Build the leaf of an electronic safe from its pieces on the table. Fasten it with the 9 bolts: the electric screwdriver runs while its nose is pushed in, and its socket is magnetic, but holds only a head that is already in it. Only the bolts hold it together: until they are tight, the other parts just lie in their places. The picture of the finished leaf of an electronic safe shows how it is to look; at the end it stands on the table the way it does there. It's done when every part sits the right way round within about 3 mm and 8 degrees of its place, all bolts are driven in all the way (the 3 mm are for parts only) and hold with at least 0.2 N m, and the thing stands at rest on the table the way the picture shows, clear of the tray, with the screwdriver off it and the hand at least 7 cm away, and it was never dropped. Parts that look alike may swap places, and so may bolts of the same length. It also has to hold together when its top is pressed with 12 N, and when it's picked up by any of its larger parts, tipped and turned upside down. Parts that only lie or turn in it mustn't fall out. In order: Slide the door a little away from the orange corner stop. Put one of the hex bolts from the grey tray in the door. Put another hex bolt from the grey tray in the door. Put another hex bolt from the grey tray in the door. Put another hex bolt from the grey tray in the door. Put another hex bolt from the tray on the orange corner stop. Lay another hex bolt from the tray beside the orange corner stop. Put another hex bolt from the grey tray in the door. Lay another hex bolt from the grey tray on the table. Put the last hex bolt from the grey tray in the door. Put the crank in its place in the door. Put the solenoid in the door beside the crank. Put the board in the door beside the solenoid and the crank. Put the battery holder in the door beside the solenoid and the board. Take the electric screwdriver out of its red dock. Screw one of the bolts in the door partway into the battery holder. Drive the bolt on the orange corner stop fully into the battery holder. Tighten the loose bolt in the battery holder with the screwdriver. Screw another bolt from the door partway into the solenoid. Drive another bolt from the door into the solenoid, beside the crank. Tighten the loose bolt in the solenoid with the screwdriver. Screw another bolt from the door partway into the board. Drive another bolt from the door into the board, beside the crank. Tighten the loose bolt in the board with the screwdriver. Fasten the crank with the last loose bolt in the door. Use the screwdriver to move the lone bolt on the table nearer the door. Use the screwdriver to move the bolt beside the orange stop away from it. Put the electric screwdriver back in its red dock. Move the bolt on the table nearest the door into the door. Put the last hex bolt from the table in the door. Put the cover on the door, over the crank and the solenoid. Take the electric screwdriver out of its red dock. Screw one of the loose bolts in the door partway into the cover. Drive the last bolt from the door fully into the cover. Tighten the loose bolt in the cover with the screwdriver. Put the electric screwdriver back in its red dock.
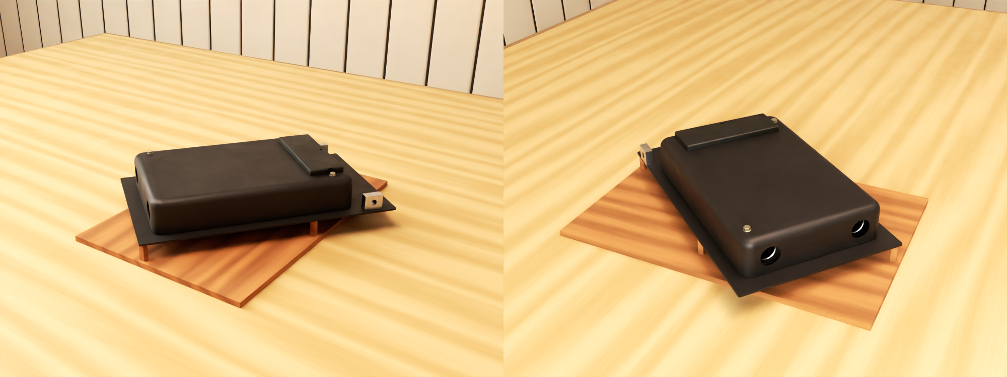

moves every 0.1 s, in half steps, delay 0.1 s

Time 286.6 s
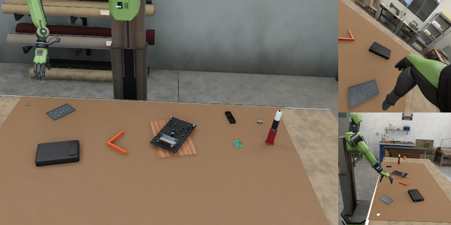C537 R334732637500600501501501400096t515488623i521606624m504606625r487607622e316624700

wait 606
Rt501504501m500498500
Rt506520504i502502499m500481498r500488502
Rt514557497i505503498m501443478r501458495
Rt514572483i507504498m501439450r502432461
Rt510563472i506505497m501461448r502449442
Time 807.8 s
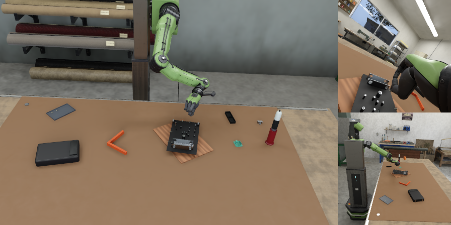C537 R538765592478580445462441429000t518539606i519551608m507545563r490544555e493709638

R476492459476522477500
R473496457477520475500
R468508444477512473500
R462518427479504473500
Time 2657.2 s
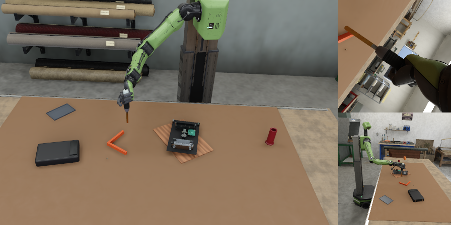C537 R439733576427507432569506427000t535564603i520538567m506537566r490536559e469718698

R414452526500506500500
R420456524500506500500
R433458518500506500500
R448464515498504501500e481468505
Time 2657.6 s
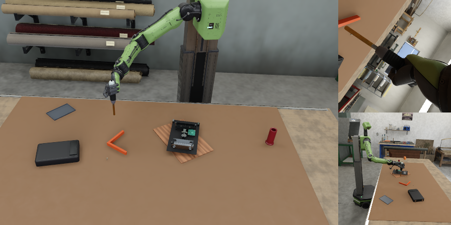C537 R421724581424506435565505424000t535564603i520538567m506537566r490536559e460708701

R472476509
hold
hold
R503498500
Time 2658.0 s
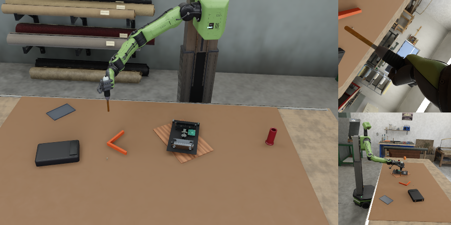C537 R416720583423505436564505424000t535564603i520538567m506537566r490536559e458704701

Ri501506491
R501498502500500497500
R504500502m499510494 B500500503
R512498496 B500500509
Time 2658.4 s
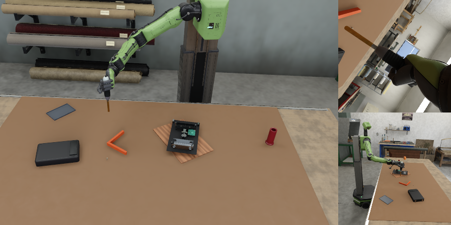C537 R416720583423505436564504424000t535564603i520538567m505537566r490536559e458704701

R527498489500498500500 B500500517
R541498481498496501500r500508494 B500500525
R549500479497496500500 B500500532
R551500479497496500500 B500500540
